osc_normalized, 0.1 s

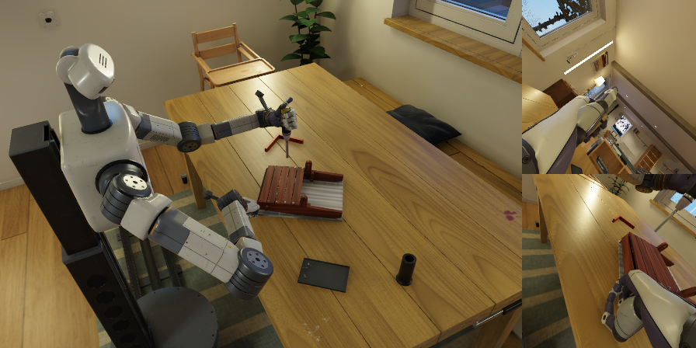R 403 -31 12, -7 9 -99, 77 64 1, 0, tips 18 41 105, 19 54 107, 6 45 63, -10 43 56, -22 42 51. L 622 71 312, -52 -82 24, -84 44 -32, 0, tips 69 -93 80, 22 -49 86, 5 -43 81, -11 -41 78, -29 -44 74. Base. Camera 132 -1002 1037, 27 73 -63, 92 -40 -7

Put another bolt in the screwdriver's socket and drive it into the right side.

[-0.003, -0.002, 0.026, 0.000, 0.000, 0.000, 1.00, 0.000, 0.000, 0.000, 0.000, 0.000, 0.000, 0.000, 0.000, 0.000, 0.000, 0.000, 0.000, 0.000, 0.000, 0.000, 0.000, 0.000, 0.000, 0.000, 0.000, 0.000, 1.00, 0.000, 0.000, 0.000, 0.000, 0.000, 0.000, 0.000, 0.000, 0.000, 0.000, 0.000, 0.000, 0.000, 0.000, 0.000, 0.000, 0.000, 0.000]
